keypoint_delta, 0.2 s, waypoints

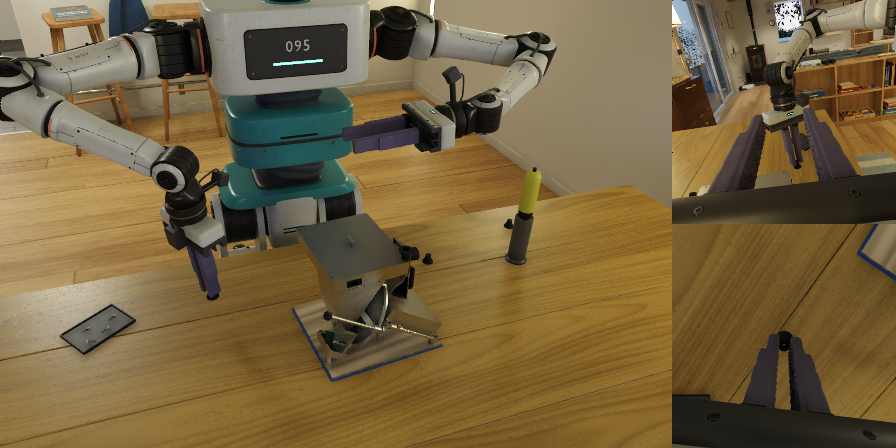R -236 672 845, 9 99 8, 71 0 -70, 12. L 35 410 932, -95 7 -30, -30 1 95, 44. Base. Camera 753, 0 53 85, 100 0 0

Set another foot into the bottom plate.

R494459491542490528533490532 L500500500500500500500500500 B500500500
